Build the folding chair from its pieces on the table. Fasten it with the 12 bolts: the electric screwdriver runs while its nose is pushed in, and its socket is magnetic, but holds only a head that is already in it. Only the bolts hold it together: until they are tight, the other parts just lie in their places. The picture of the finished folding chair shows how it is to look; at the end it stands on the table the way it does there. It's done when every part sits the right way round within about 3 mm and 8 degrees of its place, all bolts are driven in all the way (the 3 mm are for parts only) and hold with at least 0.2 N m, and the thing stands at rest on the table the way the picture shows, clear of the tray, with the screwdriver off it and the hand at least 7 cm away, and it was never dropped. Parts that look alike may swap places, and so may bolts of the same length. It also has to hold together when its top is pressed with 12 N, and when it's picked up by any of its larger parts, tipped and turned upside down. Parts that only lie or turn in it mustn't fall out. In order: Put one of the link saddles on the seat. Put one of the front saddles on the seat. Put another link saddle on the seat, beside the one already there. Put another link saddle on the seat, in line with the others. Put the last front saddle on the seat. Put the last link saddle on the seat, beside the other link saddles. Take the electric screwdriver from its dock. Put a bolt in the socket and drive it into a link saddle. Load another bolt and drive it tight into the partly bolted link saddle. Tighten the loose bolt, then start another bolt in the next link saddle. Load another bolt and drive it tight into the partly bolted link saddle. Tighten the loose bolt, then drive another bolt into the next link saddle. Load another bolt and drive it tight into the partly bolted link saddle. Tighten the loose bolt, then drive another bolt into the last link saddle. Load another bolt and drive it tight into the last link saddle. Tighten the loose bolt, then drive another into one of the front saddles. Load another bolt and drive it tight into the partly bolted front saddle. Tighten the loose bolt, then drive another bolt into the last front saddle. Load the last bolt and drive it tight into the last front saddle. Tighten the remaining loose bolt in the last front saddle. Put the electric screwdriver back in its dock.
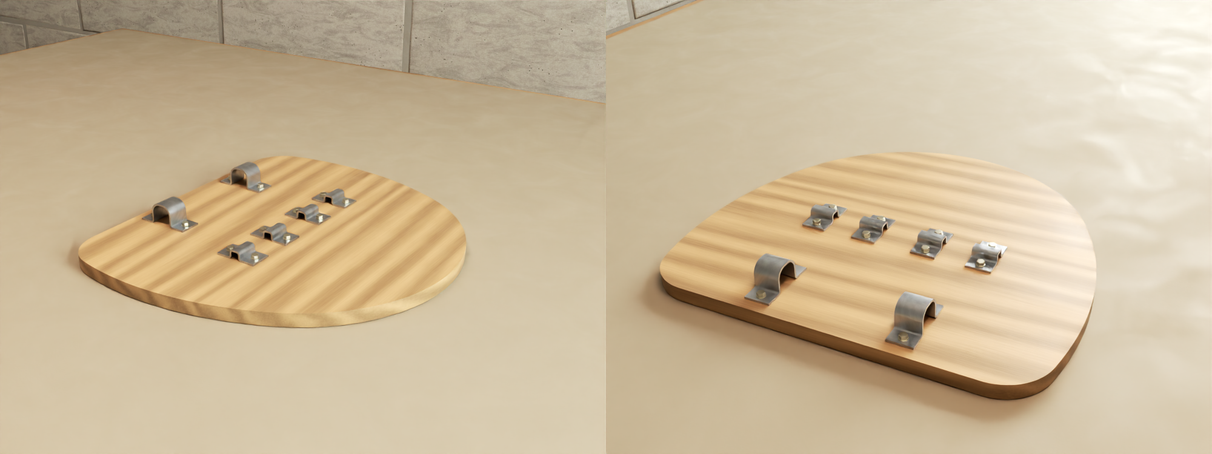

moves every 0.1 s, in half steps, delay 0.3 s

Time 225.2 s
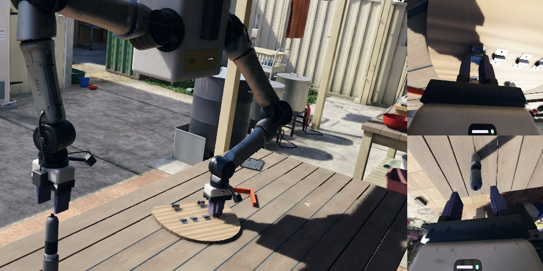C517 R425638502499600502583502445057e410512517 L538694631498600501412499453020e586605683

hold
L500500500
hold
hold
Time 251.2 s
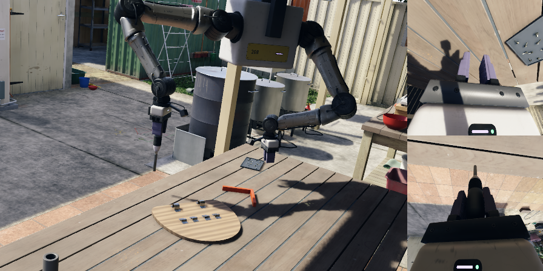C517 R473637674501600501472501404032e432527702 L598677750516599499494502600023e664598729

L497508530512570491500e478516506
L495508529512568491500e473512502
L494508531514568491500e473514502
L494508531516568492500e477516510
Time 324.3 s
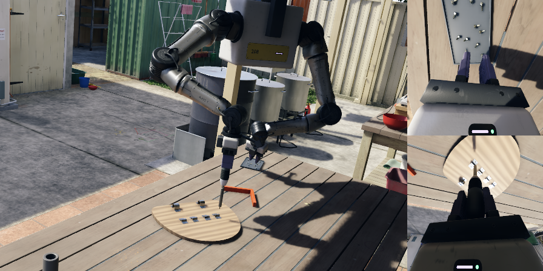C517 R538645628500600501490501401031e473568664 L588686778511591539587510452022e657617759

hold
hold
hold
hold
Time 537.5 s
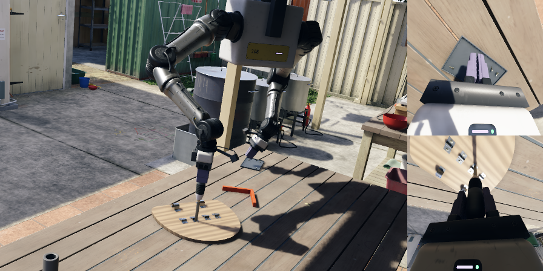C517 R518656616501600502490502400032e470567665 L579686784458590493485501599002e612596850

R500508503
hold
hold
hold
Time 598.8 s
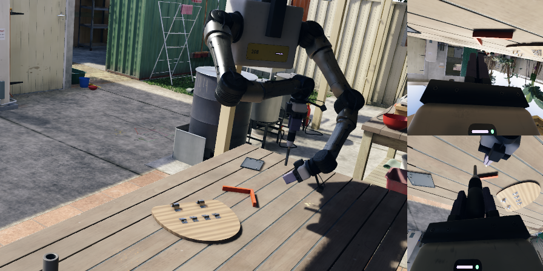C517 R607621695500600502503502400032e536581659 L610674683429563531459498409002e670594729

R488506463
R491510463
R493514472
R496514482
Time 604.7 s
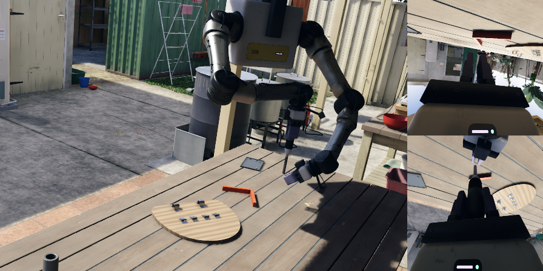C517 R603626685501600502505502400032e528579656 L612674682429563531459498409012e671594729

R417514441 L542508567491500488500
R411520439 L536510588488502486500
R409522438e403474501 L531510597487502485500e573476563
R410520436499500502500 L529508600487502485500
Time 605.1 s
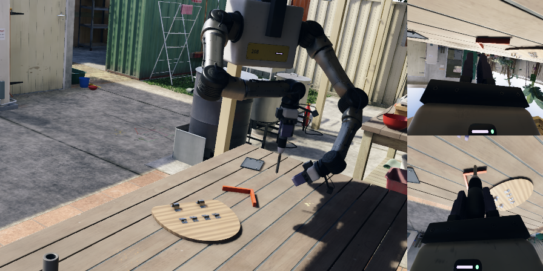C517 R591625675501600502505502400032e511576655 L622675687432567528459496409012e681591735

R410516434 L528508602485502483500
R411516435 L527510606485502483500
R412518438 L525512605485502481500e543474556
R413518439 L525512602485502481500
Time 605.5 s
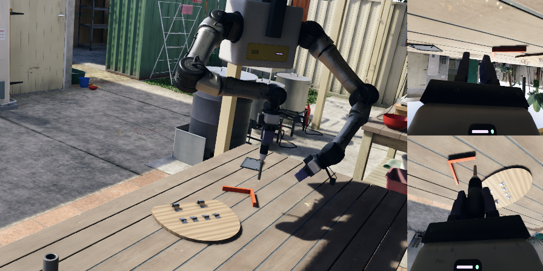C517 R571630662501600501505501400032e490570656 L629677707440577521457492410024e695586749

R412516438 L523512601483502479500
R412518438 L520514606484502478500
R411518439 L515514605483504477500
R412518438 L511512604482504474500
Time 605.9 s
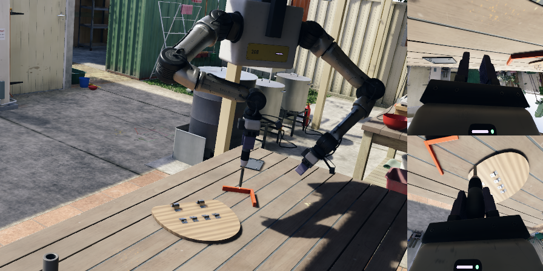C517 R553634649500600501505501400032e475565661 L635679729452587512454487412024e703582762

R413518436e462476516 L505512602481504473500
R415516437 L499512600479504469500
R413516436 L493512598478506466500
R413518439 L484512596477506465500
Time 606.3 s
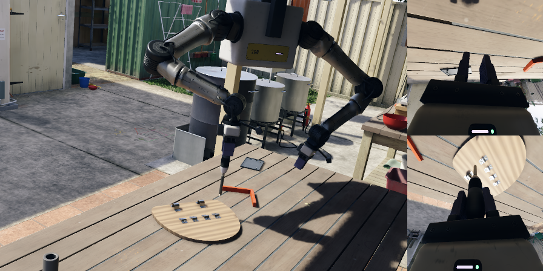C517 R534638636500600502505502400032e465560666 L637681752469595502450485415024e705584783

R420516444 L471514594475506461500
R432512451 L456514587474506458500
R450510464 L438508574475506453500
R470506477 L425502558476506452500
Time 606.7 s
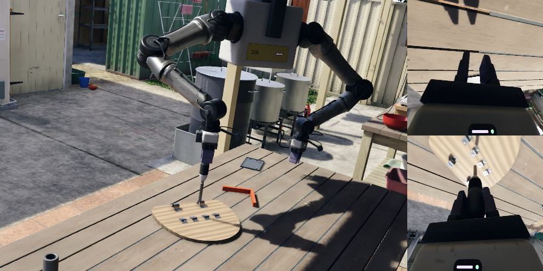C517 R515642622500600502505502400032e460558669 L635683774493599487443485420024e698591801

R486502489 L413504542478506453500
L411510528478506456500
L416514511482504461500e375564502
L429514504489502469500
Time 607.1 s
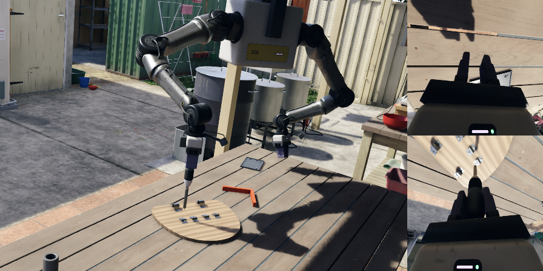C517 R506644616500600501505501400032e459558669 L621683789524592469435491424024e677607810

L451512498493502480500
L471508498495502486500
L488504499
L496502499
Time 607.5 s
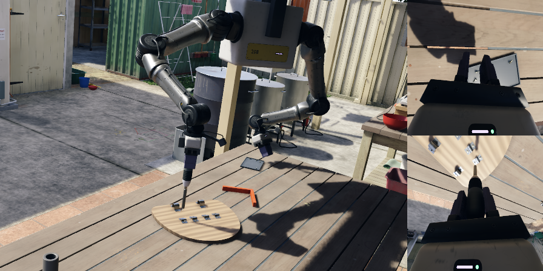C517 R505644616500600501505501400032e460558669 L604686792545579458432500427024e655617811

hold
hold
hold
hold
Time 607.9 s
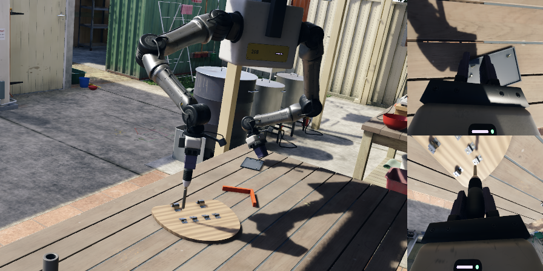C517 R506645616500600501505501400032e460558669 L602686792548576457432502427024e652618811

hold
hold
hold
hold
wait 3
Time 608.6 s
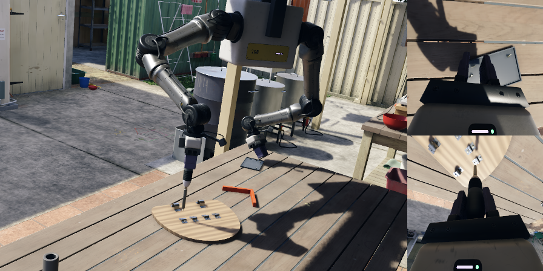C517 R506645616500600501505501400032e460558669 L602686792548576457432502427024e652618811

hold
L500500500500500500494
hold
L500502500
L498504499
L498508499
L500510500500500500496
L499510502500502500500
L497510500
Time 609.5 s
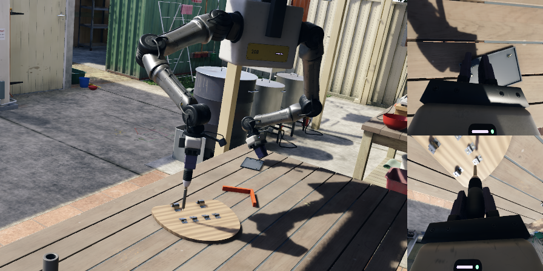C517 R506645616500600501505501400032e460558669 L602687792548576457432502427018e651618811

L498512499
L501512498
L500510500
L500510500
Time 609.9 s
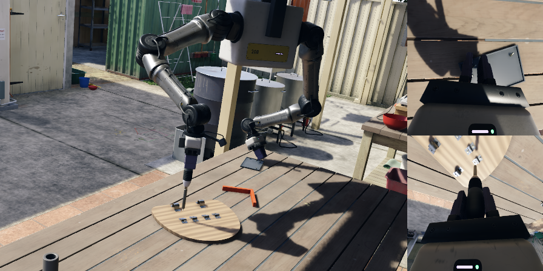C517 R506645616500600501505501400032e460558669 L601690792548576456431502428014e650619810

hold
L500504500
L500504500
L500504500
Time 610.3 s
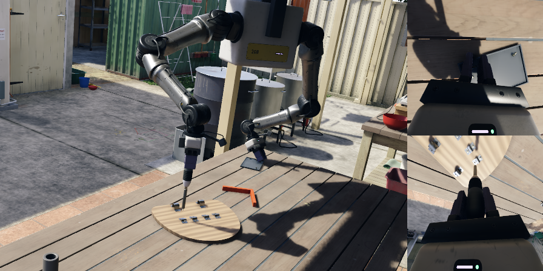C517 R506645616500600501505501400032e460558669 L601692792548576456431502428014e649619810

hold
L500502500
L500504500500500500495
hold
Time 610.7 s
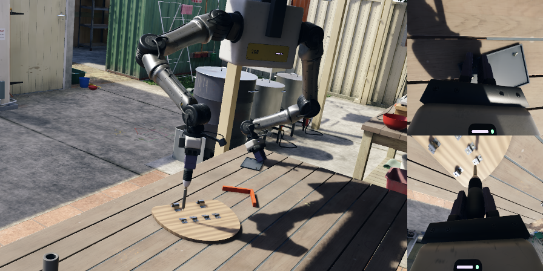C517 R506645616500600501505501400032e460558669 L602692792548576456431502428014e649619810

hold
hold
hold
L501502498500500500497
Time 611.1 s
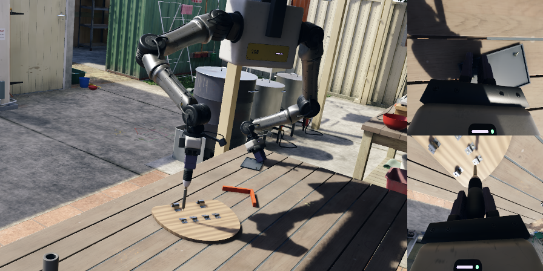C517 R506645616500600501505501400032e460558669 L602693792548576456431502428014e649619810

hold
hold
hold
L502502497500500500497
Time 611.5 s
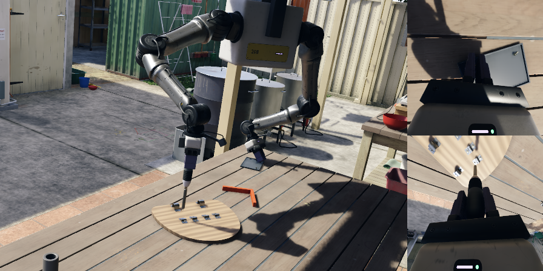C517 R506645616500600501505501400032e460558669 L601692792547576456431501428006e649619810

hold
hold
L502502497500500500504
hold
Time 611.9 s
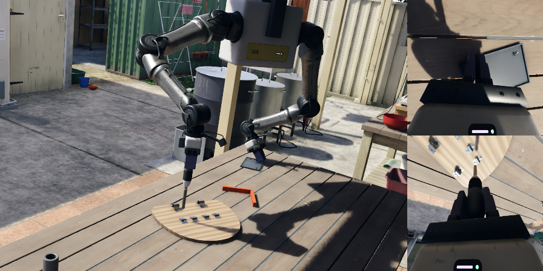C517 R506645616500600501505501400032e460558669 L601692792547576456431501428006e649619810

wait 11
L501498498
L501494498
L500492500
L497492500
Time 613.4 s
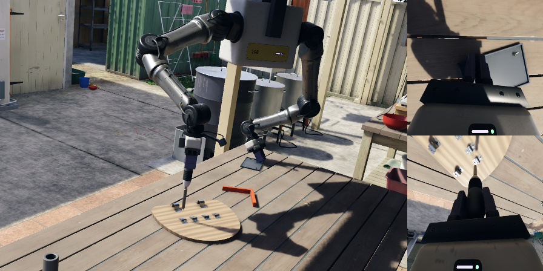C517 R506645616500600501505501400032e460558669 L601692792547577456431501428006e649619810

L492492501
L490496500
L490502500
L493506500
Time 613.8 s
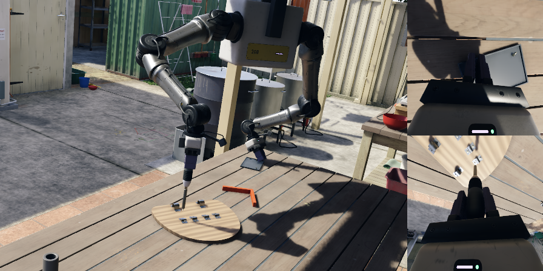C517 R506645616500600501505501400032e460558669 L601691792547576456431501428006e649619811

L496508499
L498508499
hold
L500504500500500500514
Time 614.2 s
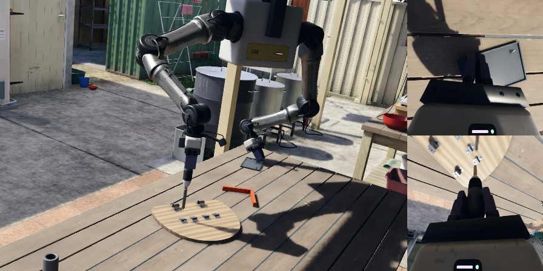C517 R506645616500600501505501400032e460558669 L599691792547576456431501428006e648619810

L500502500500500500509
hold
hold
hold
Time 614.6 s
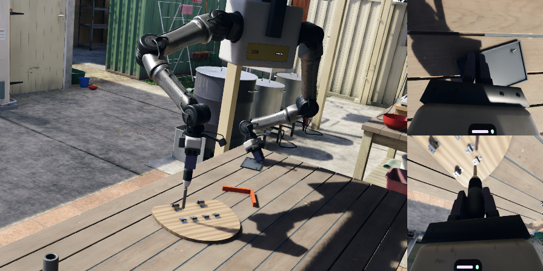C517 R506645616500600501505501400032e460558669 L599692792547576456431501428006e647619810

hold
hold
hold
hold
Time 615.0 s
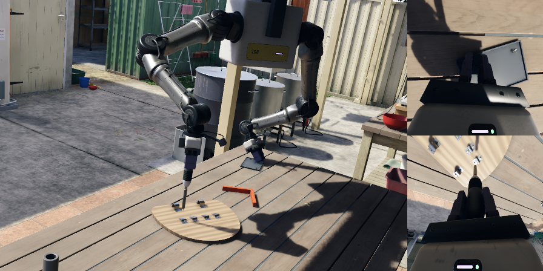C517 R506645616500600501505501400032e460558669 L599692792547576456431501428015e647619810

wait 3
L498498499
L498490499
L500484497
L501486498500504500500
L500488497502508501507
L497488498506518502500
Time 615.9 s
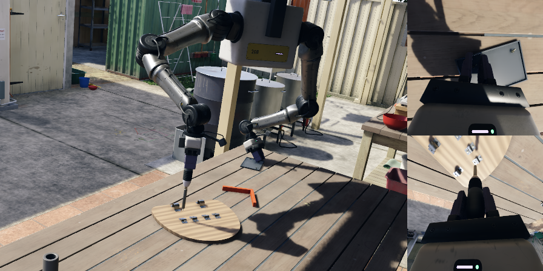C517 R506645616500600501505501400032e460558669 L599691792547576456431501428015e648619811

L496486495510528503500e530498480
L495484494516542505500
L493484492519552505500
L493488492519558505500
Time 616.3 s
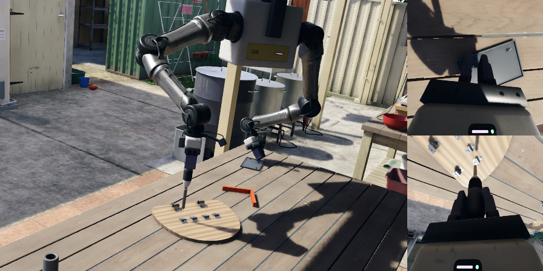C517 R506645616500600501505501400032e460558669 L599688792542578454424503435015e652618809

L493494492517560508500
L493502492514560508500
L492508494511560506500
L492510497508556506500e534486478
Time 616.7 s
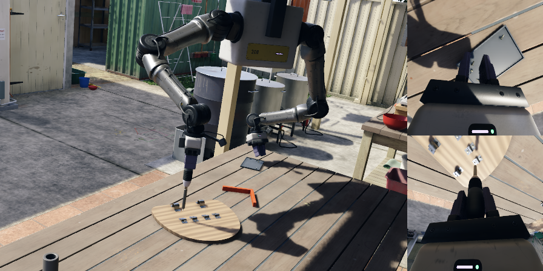C517 R506645616500600501505501400032e460558669 L597685790521586453405506469022e663616802

L495510496505546506500e531484496
L498508499504532505500e522486504
L497504498503520502500
L497502498502510501500
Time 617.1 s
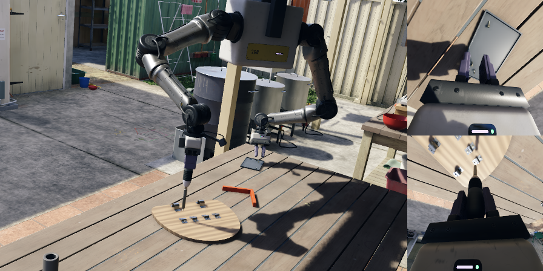C517 R506644616500600501505501400032e460558669 L595687789498590456401503511022e670614797

hold
hold
hold
hold
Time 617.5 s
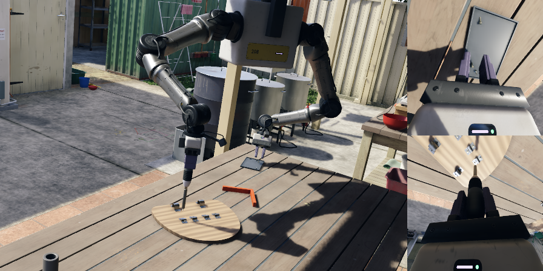C517 R506645616500600501505501400032e460558669 L594688789490590458403501524022e672613796

hold
hold
hold
hold
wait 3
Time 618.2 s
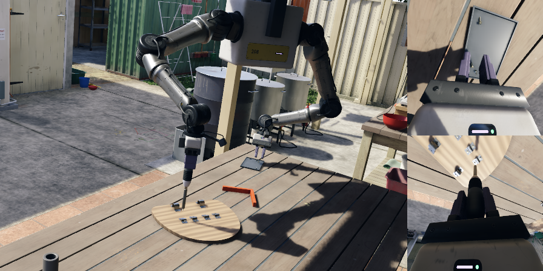C517 R506645616500600501505501400032e460558669 L594688789490590458403501524022e672613796

hold
hold
hold
hold
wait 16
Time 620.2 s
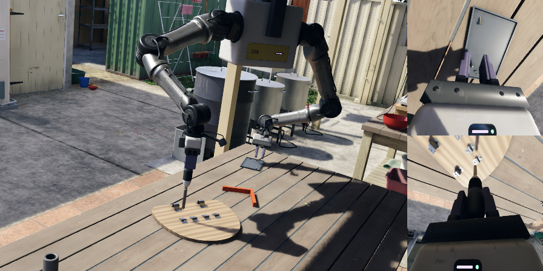C517 R506645616500600501505501400032e460558669 L594688789490590458403501524022e672613796

hold
hold
hold
hold
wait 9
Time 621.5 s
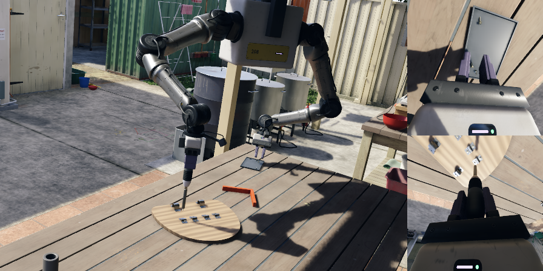C517 R506645616500600501505501400032e460558669 L594688789490590458403501524022e672613796

R500500500 L500500500500500500494
R500504500 L501500498500496500500
R502510501 L503502500500490500500
R502518501 L503506500500484500500
R499522502 L503508500500478500500
R497522500 L505510496500474500494
